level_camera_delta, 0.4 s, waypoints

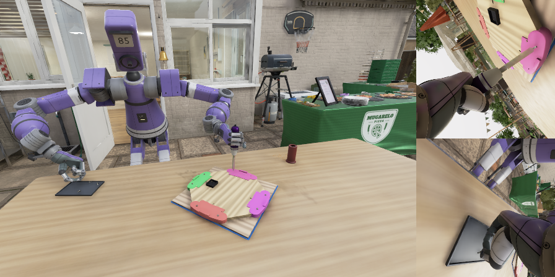R -560 435 667, 41 72 -57, 52 33 79, 0, tips 17 39 106, 19 50 107, 7 44 66, -10 42 59. L 162 297 729, 96 7 -26, 26 -4 96, 0, tips 35 -64 102, 20 -37 69, 5 -35 68, -9 -32 62. Base. Camera 464, -1 36 93, 100 3 0

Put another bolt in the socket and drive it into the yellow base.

R500500500500500500501t501503499i500498499m500500500r500499500 L500503501500500501500t499498499i501493488m500489491r499489492 B500500500
